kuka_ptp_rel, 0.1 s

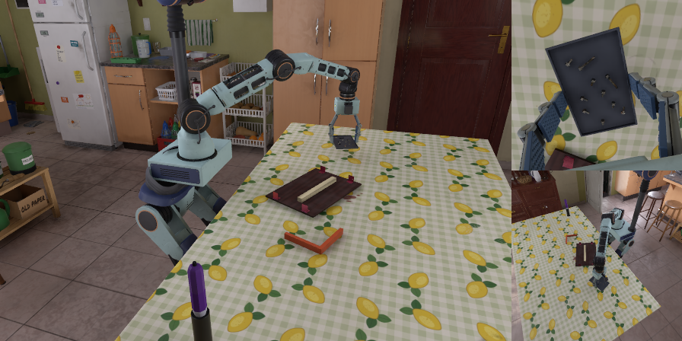R joints -37 60 18 50 -17 71 -58, 510 466 81, 0 0 -100, 94 33 0, 95. Torso joints 278. Base. Camera 701 -1205 726, -31 85 -43, 94 33 -3

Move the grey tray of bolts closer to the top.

PTP_REL {A1 -0.12, A2 0.12, A3 -0.04, A4 -0.20, A5 -0.04, A6 0.10, A7 0.06}
GRIP(85.9)
SET_base({forward 3.3, left -15.5, turn_left 0.00})
